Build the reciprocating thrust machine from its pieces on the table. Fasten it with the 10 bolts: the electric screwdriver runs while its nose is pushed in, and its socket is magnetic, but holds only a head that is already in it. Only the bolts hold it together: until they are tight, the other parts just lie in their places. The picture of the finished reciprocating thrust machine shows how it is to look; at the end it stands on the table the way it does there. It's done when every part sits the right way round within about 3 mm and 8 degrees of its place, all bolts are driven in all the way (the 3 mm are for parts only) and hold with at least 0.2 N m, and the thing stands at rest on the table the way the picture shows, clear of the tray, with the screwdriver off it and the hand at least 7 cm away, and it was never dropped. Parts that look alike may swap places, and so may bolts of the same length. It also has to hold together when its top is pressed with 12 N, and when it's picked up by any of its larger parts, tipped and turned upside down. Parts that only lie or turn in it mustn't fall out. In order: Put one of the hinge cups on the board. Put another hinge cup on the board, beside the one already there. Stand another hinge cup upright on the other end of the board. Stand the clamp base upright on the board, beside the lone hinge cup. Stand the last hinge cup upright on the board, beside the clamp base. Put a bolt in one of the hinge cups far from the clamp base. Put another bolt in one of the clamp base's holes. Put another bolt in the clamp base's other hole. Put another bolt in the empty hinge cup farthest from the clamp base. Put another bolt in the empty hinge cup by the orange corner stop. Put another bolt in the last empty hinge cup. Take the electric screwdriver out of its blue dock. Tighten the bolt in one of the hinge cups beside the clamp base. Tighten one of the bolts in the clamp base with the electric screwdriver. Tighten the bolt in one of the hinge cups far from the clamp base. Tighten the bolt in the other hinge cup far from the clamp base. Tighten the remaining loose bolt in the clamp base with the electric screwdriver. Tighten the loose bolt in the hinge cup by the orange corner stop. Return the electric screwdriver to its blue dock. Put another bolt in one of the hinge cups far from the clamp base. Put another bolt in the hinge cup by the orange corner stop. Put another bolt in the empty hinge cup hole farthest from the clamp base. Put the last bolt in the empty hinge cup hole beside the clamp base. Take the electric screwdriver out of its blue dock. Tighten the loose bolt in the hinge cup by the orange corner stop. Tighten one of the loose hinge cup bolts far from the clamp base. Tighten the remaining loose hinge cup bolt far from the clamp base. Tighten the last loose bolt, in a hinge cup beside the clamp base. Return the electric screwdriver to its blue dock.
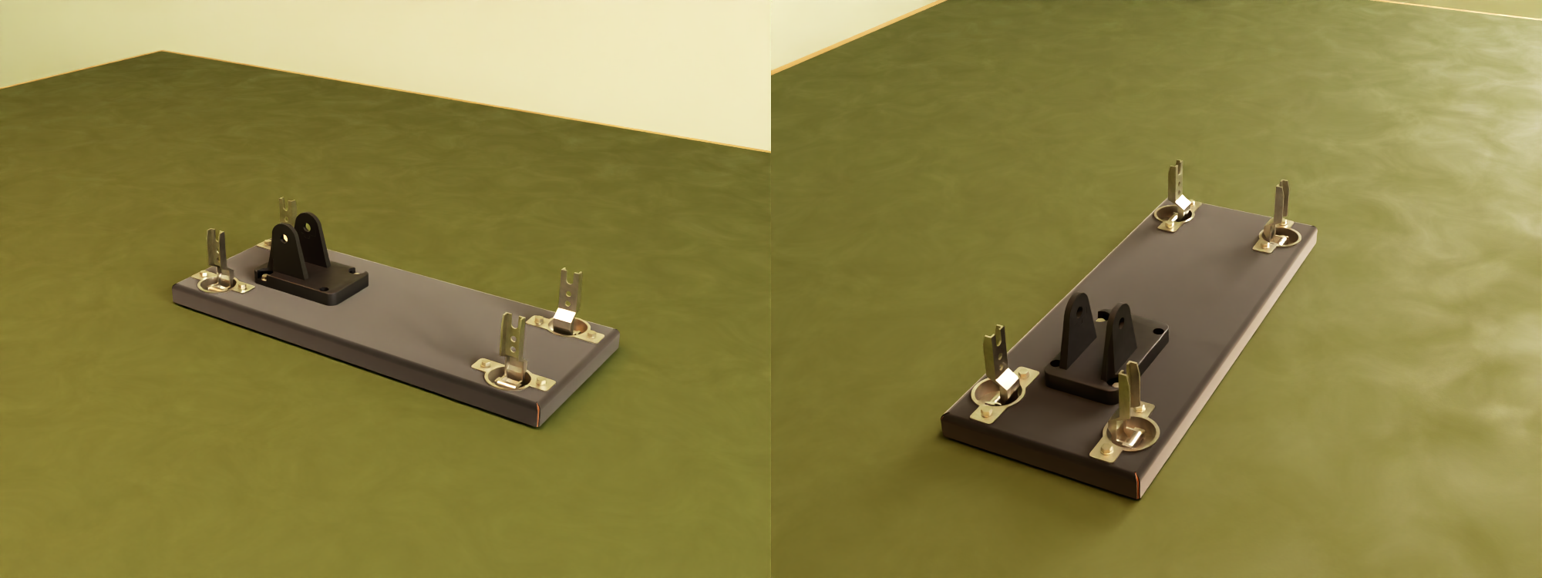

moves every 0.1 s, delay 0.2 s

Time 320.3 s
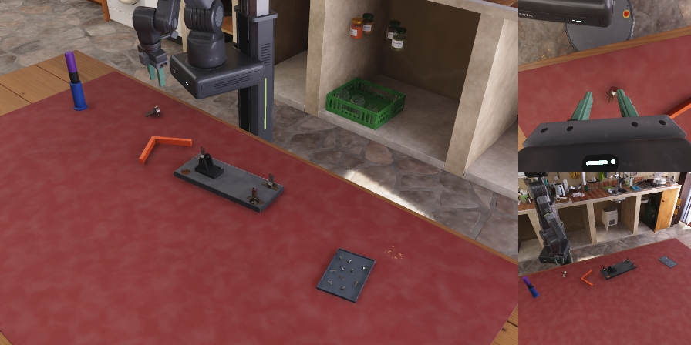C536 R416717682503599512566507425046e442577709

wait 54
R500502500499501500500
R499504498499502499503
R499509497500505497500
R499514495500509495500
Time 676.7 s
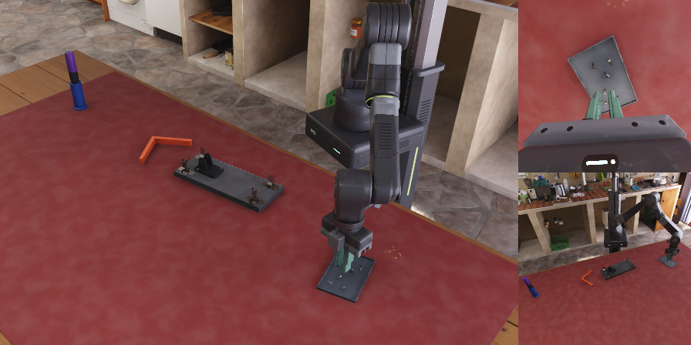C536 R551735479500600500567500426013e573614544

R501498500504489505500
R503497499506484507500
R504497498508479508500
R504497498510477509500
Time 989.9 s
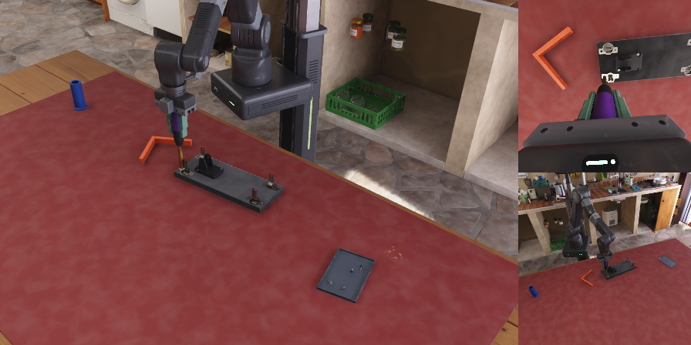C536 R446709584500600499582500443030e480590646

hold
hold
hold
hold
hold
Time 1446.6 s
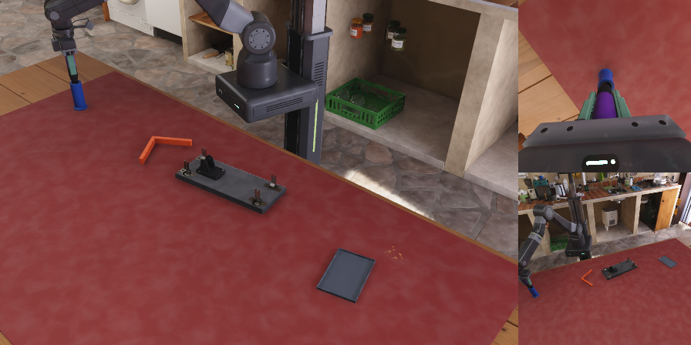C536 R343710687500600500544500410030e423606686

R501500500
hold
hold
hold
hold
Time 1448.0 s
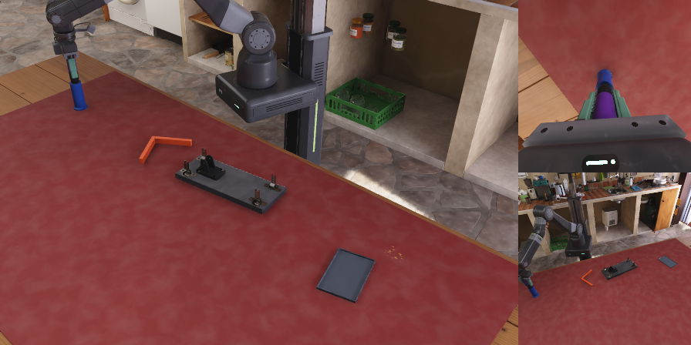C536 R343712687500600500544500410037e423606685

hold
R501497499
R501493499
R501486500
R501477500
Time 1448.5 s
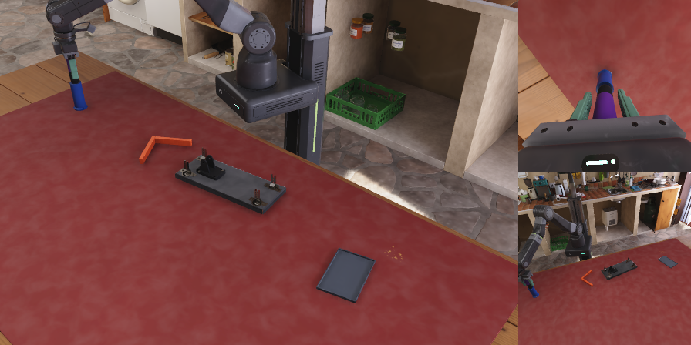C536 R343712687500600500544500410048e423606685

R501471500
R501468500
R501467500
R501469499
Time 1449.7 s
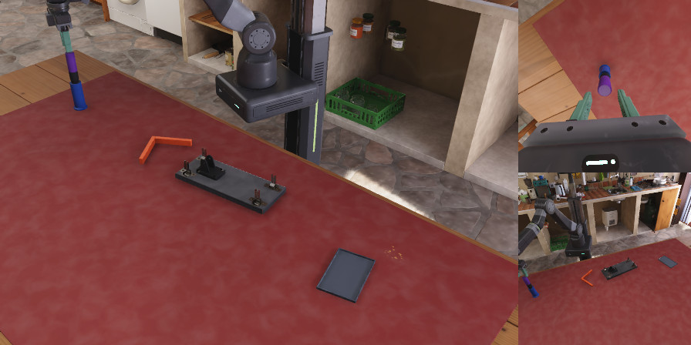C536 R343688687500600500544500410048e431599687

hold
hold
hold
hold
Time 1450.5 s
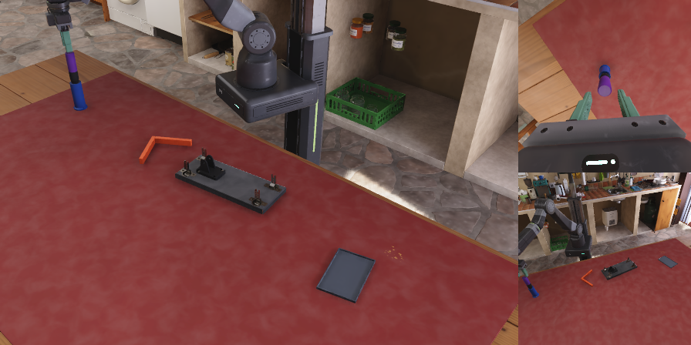C536 R343688687500600500544500410048e431599687

done
